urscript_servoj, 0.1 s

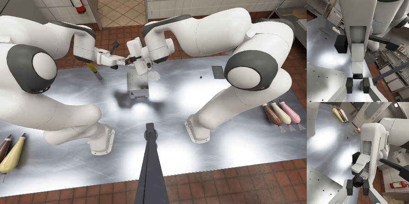R joints 37 -3 6 136 105 45 4, 420 93 331, 0 94 -34, 70 24 67, 17. L joints -30 -1 35 141 74 98 -100, 419 119 323, -38 -92 -8, -71 23 67, 18. Camera -102 -6 889, 39 -4 -92, -11 -99 0
servoj([0.6509, -0.0576, 0.1075, 2.3682, 1.8386, 0.7831, 0.0772]) # right
rq_move(201) # right
servoj([-0.5181, -0.0156, 0.6080, 2.4583, 1.2887, 1.7084, -1.7490]) # left
rq_move(198) # left

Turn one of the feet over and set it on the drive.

servoj([0.6520, -0.0561, 0.1087, 2.3667, 1.8393, 0.7829, 0.0771]) # right
rq_move(220) # right
servoj([-0.5171, -0.0105, 0.6085, 2.4584, 1.2929, 1.7106, -1.7539]) # left
rq_move(140) # left
